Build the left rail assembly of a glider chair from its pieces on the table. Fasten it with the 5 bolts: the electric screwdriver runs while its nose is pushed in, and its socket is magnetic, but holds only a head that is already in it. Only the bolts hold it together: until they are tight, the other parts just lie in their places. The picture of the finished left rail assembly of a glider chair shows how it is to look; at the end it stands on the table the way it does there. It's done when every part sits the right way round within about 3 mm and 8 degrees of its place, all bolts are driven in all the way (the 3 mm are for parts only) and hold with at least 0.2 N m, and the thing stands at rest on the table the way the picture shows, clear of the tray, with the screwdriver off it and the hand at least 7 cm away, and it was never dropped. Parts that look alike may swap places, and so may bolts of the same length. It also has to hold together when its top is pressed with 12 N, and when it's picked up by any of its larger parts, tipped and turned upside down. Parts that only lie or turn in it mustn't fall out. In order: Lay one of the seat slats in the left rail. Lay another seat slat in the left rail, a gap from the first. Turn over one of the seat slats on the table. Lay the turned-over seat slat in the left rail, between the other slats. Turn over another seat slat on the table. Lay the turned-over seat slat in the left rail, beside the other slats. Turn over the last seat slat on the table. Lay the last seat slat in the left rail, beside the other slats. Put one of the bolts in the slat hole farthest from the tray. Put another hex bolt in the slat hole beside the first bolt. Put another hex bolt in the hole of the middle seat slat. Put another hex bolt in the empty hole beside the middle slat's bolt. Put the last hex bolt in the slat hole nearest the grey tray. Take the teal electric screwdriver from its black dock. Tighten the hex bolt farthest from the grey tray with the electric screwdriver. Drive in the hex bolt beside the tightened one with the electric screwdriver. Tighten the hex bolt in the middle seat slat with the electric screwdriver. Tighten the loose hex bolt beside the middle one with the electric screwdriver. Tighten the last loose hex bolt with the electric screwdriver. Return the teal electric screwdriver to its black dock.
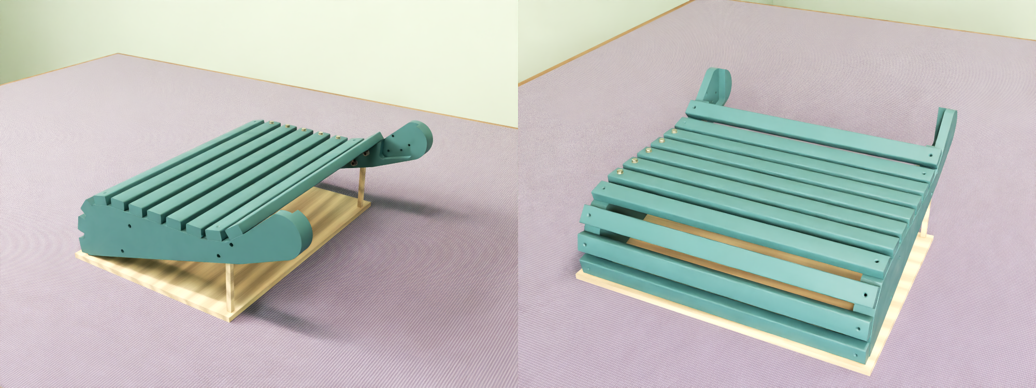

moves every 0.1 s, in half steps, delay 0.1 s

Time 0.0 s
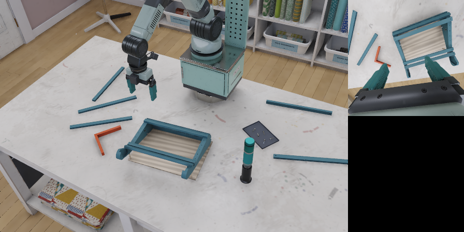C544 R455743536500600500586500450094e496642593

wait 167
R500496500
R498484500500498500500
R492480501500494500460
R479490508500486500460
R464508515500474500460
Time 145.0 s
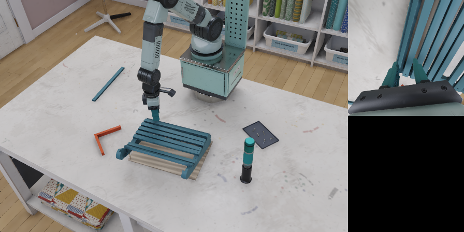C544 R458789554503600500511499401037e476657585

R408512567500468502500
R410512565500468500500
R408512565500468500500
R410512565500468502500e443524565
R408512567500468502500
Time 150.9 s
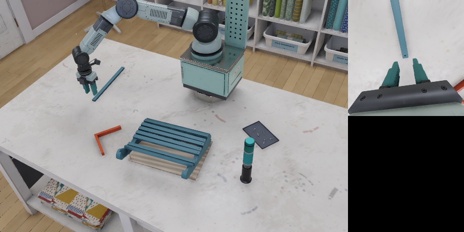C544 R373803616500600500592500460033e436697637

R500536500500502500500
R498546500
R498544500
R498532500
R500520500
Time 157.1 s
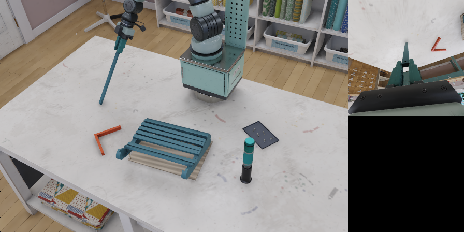C544 R417754634459586471558500419019e494642664

R577578553521500472500
R572586550521500470500
R563592544523500469500
R554598539523500469491
R544604533523500469491
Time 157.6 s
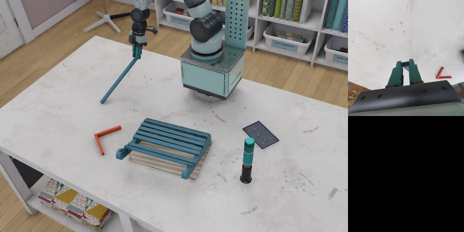C544 R436778648485598489558500419019e479646655

R537606528521500472490
R528610521517500479500
R519606517510500488500
R514596510507500493500
R509578505
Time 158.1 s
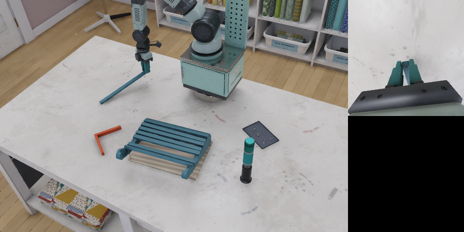C544 R443803653499600499558500419018e458661651

R502556502
R502540502
R500524502
R500516502
R500510502
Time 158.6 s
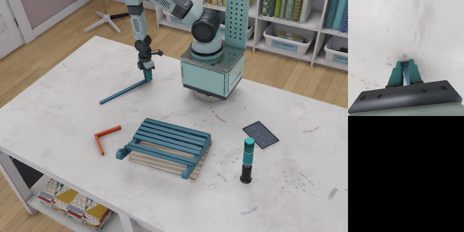C544 R444815654500600500558500419019e449674652

R500506500
hold
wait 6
R500502500500500500515
hold
hold
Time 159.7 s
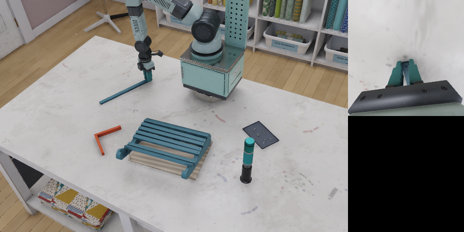C544 R444816654500600500558500419019e448675652

hold
hold
hold
R500494500
R500478500
R490464492
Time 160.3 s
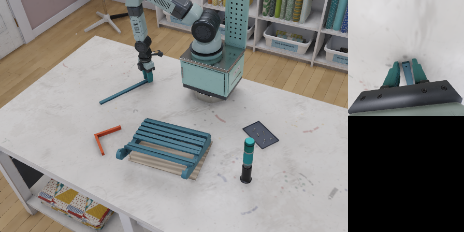C544 R444815654500600500558500419034e449674652

R468452477
R451448462
R444450459
R449464462
R468488477
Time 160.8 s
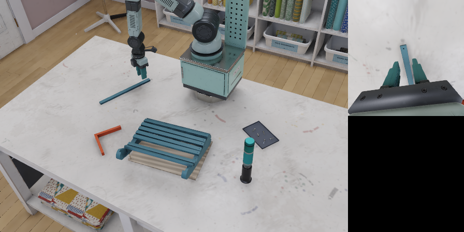C544 R435804647500600500558500419034e453665643

R484506489
hold
hold
hold
hold
hold
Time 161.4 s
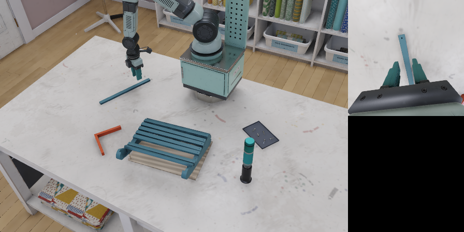C544 R431803644500600500558500419034e452665640

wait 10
R498502500
R500514500
R500526502
R502538502
R500544502
R502538500
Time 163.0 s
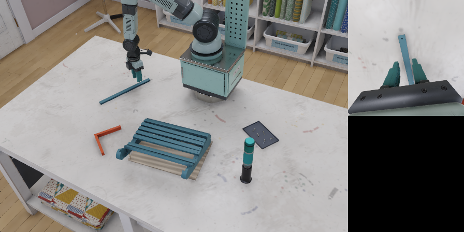C544 R431809644500600500558500419034e448672641

R500526500
R500518500
R500512500
R500508500
R500506500500500500466
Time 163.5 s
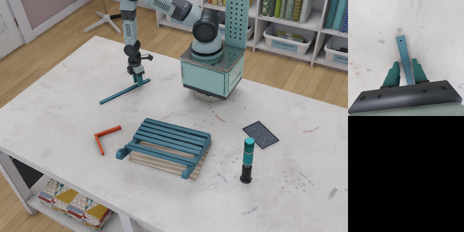C544 R431815644500600500558500419034e445676642

hold
hold
hold
hold
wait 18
R500494500
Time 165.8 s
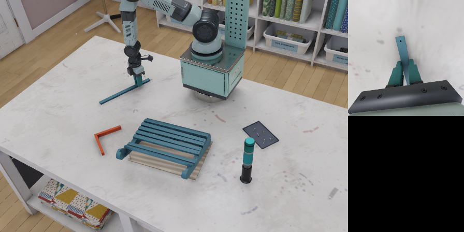C544 R431816644500600500558500419019e445676642

R500480498
R504464489500502500500
R513452471500506500500
R521448447500510500500
R531452423500514500500
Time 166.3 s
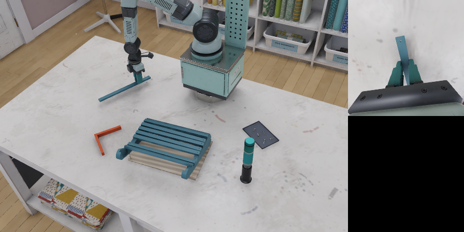C544 R433808641500600501556500417019e448670639

R536458408500518498500
R540462405500518498500
R540460404500518498500
R538462406500518500500
R540466404500520500500
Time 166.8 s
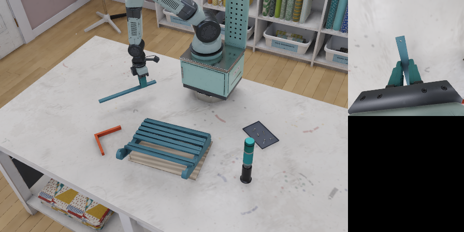C544 R443796614501600501540500408019e461657614

R540470404500520498500
R541472401500520498500
R539476402500518500500
R539478402498518500500
R541478397498520500500e562490440
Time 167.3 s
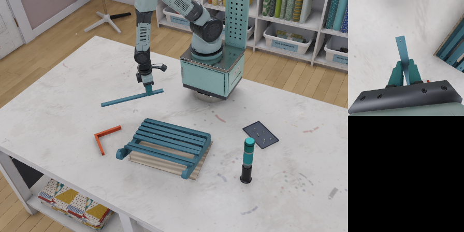C544 R453789591502600501525501403019e473652598

R539480402500520498500
R543482399500520498500
R543484399500520500500
R543488401500520500500
R541490401500520500500
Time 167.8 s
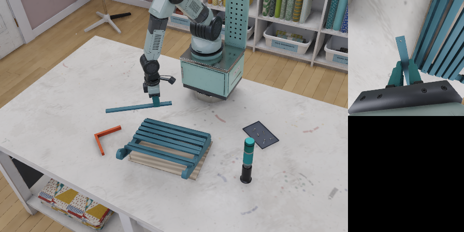C544 R465784563503600501505500400019e494652579

R543490397498520500500
R541492399498520500500
R543494397498520498500
R543498397500520498500
R541502399500520500500
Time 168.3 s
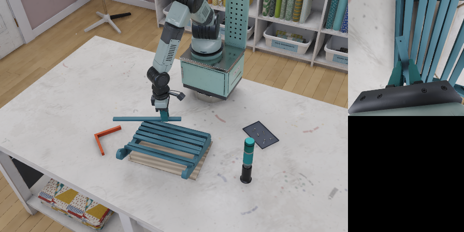C544 R476783536504600499486500401019e508656567

R543506399500520500500
R541508401498520500500
R541510401498520500500
R541510399498520500500
R533512413500518500500
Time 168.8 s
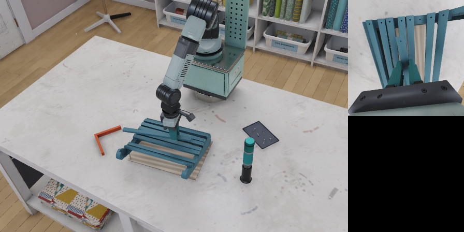C544 R486785512504600499470500405019e518665558

R525520437500512500500
R515526461498508500500
R507528482
R501522496
R500512500
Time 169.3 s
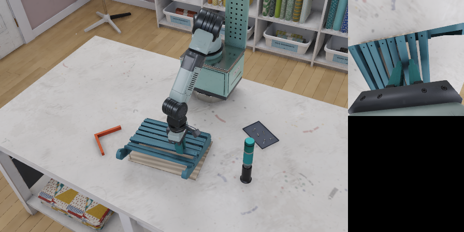C544 R491790500504600498462500408019e522675551

hold
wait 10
R500502500
R500504498
R500506498
R500506500
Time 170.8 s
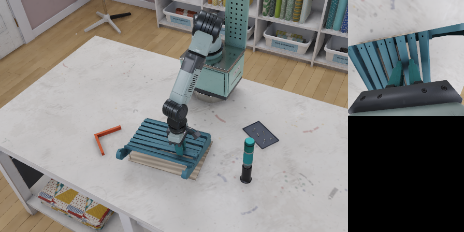C544 R491792500504600498462499408019e522676550

R500508500
R500506500
R500504500
R500504500
hold
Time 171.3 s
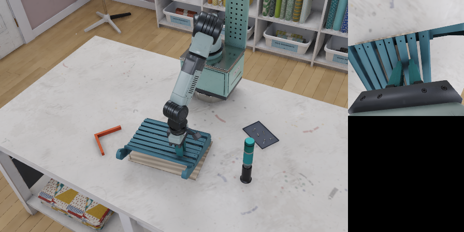C544 R491793500503600498462499408019e522677549

hold
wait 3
Re482496503
hold
R500500500499500496515
R500502500500500498505
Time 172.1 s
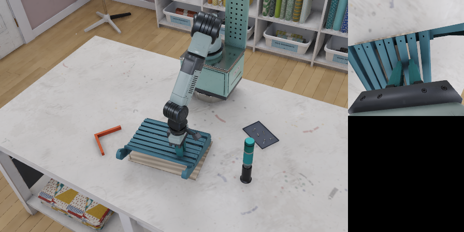C544 R491793500504600498462500408021e520677549

hold
R497492492
R500482500
R500472500
R502472500
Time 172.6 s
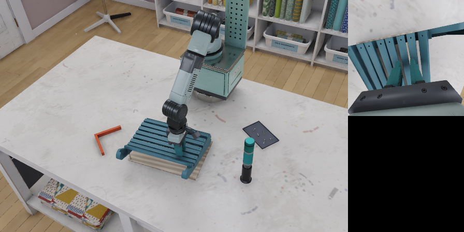C544 R491791500504600498462499408024e520676550

R500480500
R500492500
hold
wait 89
R502496502500498500490
R504488501
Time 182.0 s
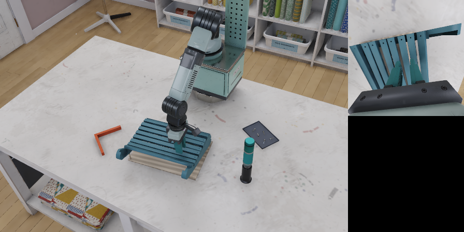C544 R491788500504600498462499408024e521673552

R513484506500492500500
R531490513500480500500
R553498523500466500500
R575502533500452500500
R595504540500442502500
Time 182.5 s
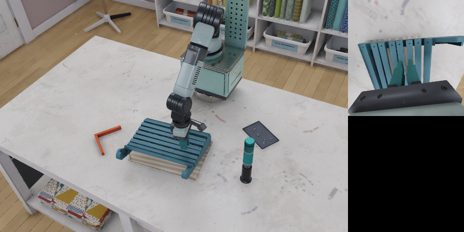C544 R499785503504600498479499402014e525668555

R601508543500438502500
R604512546500436502500
R600514547500436500500
R601518545500436500500
R601522543500436502500
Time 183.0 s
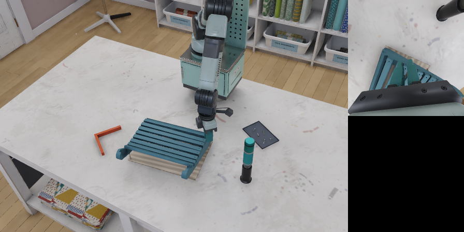C544 R525788515503600500535499406014e535662561

R599524541500438502500
R601526543500438500500
R599530543500438500500
R599534543500438500500
R599536541500438500500
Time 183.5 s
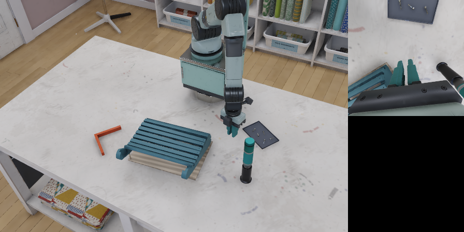C544 R551795526501600501580500441014e548664562

R595536540500440500500
R592536538498442500500
R577532533498452500500
R559528526500464500500
R535526514500478500500
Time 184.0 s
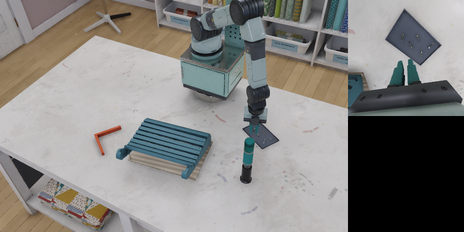C544 R574804536500600501599500486014e562670563

R516524507500490500500
R505514503
hold
hold
hold
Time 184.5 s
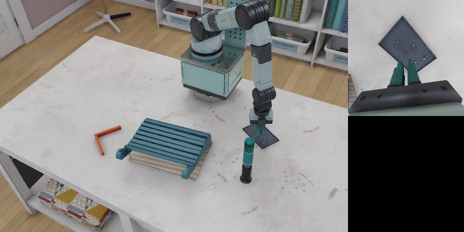C544 R577808537500600501600500493014e564673563

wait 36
R500502500500498500500
R503510504500494500500
R505518505498490500500
R505526505498488500500
R501530506500490500500
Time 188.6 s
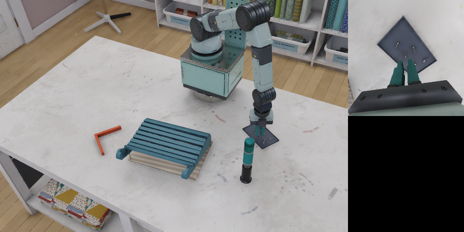C544 R578811538500600500600500499014e565675562

R501526504
R500516500
hold
R500502498
R500500500
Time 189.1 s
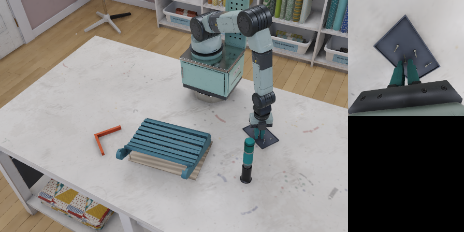C544 R578815538500600501600500501014e566679560

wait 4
R500502500
R500504500
R500504500
R500504500
R500504500
